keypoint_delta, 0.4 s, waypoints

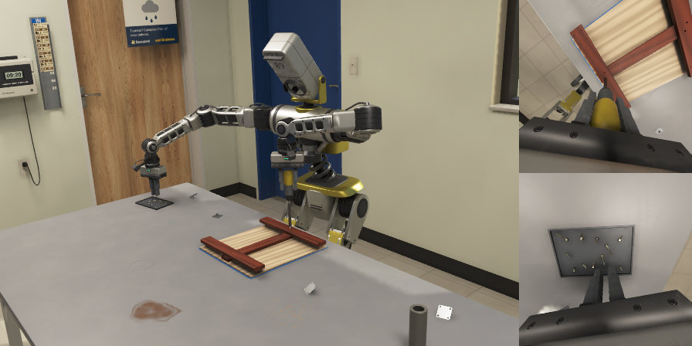R -494 729 2227, 0 100 0, -86 0 51, 11. L 72 581 1769, 0 100 -1, -99 0 12, 34. Base. Camera 1529, -1 29 96, 100 5 0

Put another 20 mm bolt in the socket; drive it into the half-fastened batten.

R500500500 L500506500510500498491500501 B500500500
